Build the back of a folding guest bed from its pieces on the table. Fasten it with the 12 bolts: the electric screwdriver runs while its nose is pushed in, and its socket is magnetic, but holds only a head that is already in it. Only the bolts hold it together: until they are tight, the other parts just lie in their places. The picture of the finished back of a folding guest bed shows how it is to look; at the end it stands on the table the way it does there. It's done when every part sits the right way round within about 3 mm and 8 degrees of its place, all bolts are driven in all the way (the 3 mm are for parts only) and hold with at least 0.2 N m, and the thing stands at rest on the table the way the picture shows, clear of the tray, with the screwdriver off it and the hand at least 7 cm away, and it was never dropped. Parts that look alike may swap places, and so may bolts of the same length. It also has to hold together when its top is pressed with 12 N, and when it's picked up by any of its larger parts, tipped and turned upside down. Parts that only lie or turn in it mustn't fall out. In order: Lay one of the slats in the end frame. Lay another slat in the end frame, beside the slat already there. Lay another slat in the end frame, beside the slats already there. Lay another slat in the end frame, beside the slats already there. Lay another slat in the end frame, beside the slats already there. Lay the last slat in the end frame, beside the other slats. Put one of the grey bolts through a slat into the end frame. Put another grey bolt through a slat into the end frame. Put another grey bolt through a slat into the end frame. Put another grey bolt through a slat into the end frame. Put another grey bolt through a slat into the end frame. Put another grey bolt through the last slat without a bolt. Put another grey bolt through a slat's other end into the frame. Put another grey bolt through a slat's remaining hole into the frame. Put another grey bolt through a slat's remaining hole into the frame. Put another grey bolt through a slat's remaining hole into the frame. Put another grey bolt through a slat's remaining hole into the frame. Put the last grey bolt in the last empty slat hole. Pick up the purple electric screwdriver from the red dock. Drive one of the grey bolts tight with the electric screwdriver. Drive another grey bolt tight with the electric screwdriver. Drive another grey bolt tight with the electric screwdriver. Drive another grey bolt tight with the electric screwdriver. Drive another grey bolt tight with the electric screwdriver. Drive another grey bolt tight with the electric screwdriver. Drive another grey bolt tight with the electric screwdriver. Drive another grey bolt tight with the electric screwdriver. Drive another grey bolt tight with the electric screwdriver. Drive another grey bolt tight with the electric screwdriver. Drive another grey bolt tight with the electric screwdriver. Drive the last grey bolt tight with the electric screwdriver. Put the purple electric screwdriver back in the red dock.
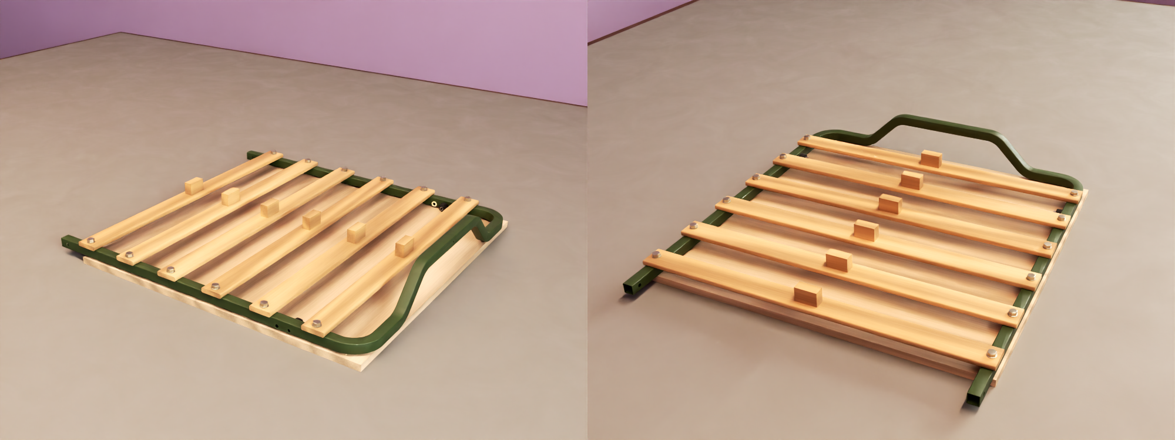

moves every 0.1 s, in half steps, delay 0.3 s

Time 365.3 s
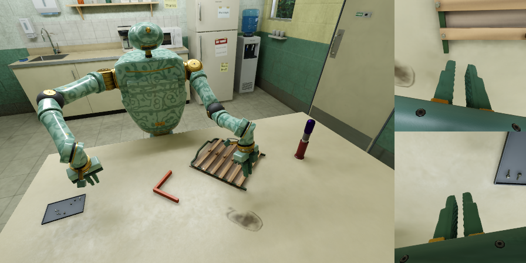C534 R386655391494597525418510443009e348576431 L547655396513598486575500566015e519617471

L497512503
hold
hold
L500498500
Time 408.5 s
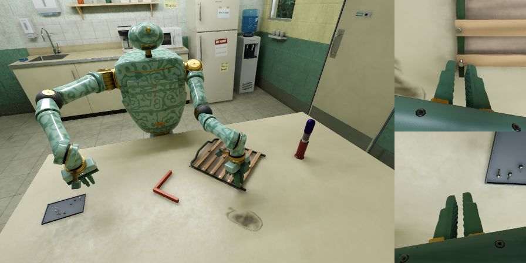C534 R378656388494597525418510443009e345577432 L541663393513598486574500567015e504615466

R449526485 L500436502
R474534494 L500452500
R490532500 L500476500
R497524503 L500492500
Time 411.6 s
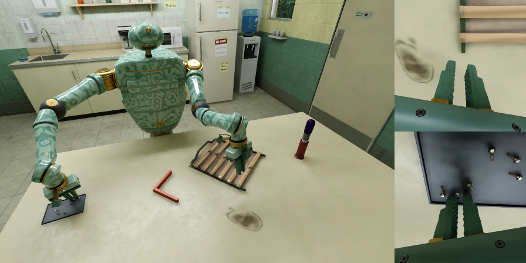C534 R361672384494597525418509443009e344587433 L541646393513598486574500567015e501608463

hold
R500500502500500500497
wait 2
R500500502500500500508
hold
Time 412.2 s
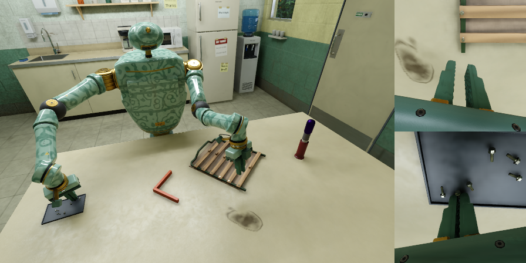C534 R361672384494597525419509443001e344587432 L541646393513598486574500567015e501608463

hold
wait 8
R500494502
R498486502
R505478503499498496500
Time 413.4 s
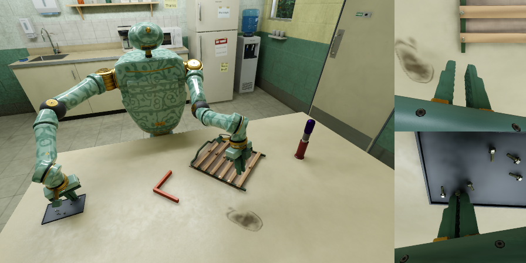C534 R361672384494597525419509443002e344587432 L541646393513598486574500567015e501608463

R521472503498494490500 L500498502
R545472506494486483500 L500494502500502500500
R573480514491476471500 L496488501500506500500
R596484517489470461500 L478482503496516501500
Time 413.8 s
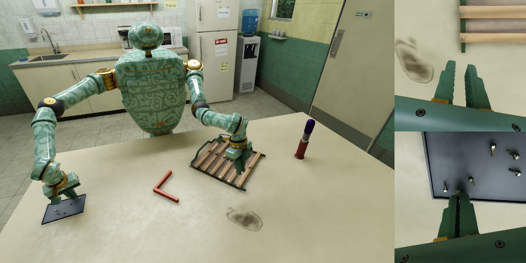C534 R363668384496597523420511441002e342584433 L541646393513598486574500567015e501608463

R608486516488470458500 L450482507494536501500
R613490517488468456500 L425488511492554502500
R609494520486466456500 L406492511490566502500e443546521
R608494523486468456500 L396494511488574503500e461552527
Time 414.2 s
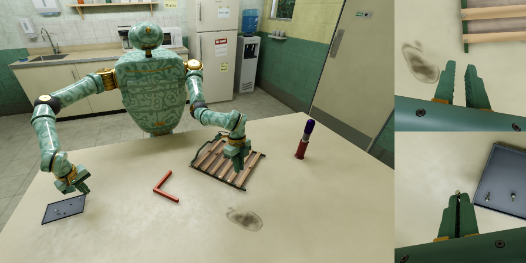C534 R382664387517597517439524424002e338584435 L536643394510598482583502555015e496611463

R612492524488468456500 L392494512488576503500e476548530
R612488522487466454500 L391494515488576503500e486540530
R607486519485466454500 L393496516489578505500e496536526
R605486519486468456500 L395498518489578505500e503532522
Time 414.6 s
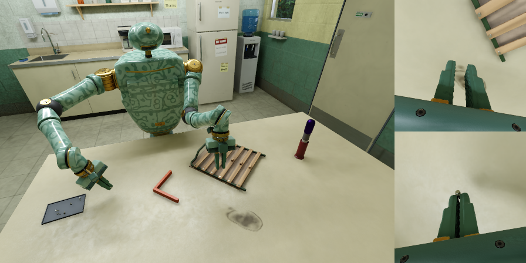C534 R407662391543589516470531410002e339590436 L514641396496596472600506504015e487621469

R610488522486468456500 L396500520491578504500e513526520
R611488526486468456500 L396500520491578504500e526520517
R611488528488468456500 L394500520489576505500e539514510
R608490525486468456500 L400506519491570504500e540508505
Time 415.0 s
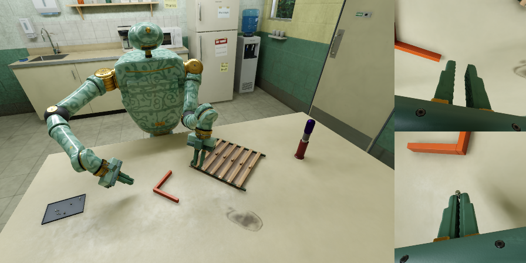C534 R430659396566572521504525403002e346599434 L491641400477593471585505448015e487629474

R603492522486468458500 L415514515493556504500e530502504
R586492519490474465500 L439522510495538505500e515502503
R561492515492482475500 L462530503499518504500
R535496510494490485500 L479528497500506502500
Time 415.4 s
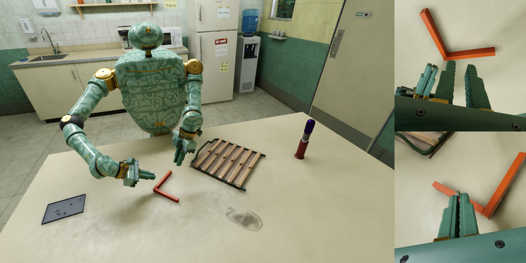C534 R454657401579551534534509406002e361609433 L470642404463591480549501413015e494631476

R513498505 L489514498
L498506500
hold
hold
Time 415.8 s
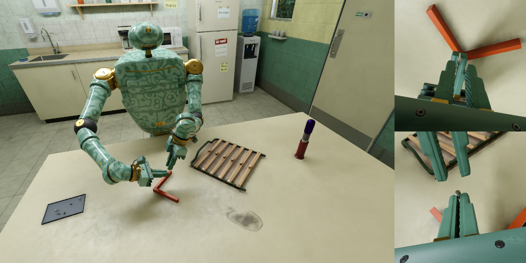C534 R463656403582543539543501410002e370612433 L464647403460590483541501409015e493631477

hold
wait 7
L498500500500500500497
L494506501
L490514500
